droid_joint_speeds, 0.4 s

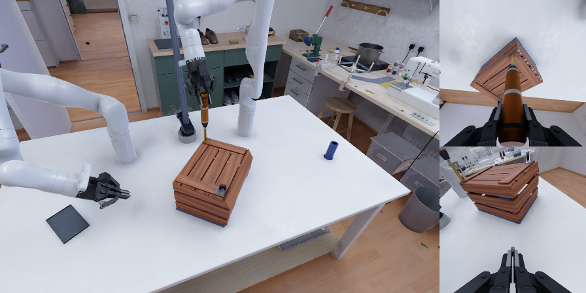R joints -62 50 -41 109 -18 57 113, 409 -339 133, 0 78 -62, 96 -18 -22, 2. L joints 49 5 -36 98 32 82 81, 251 25 374, 48 7 -87, -15 99 0, 31. Camera 1016 -216 807, -71 29 -64, 36 93 3

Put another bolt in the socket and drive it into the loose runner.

[-0.06, 0.64, -0.44, 0.08, -0.25, -0.05, 0.55, 0.98, 0.00, 0.00, 0.00, 0.00, 0.00, 0.00, 0.00, 0.99]
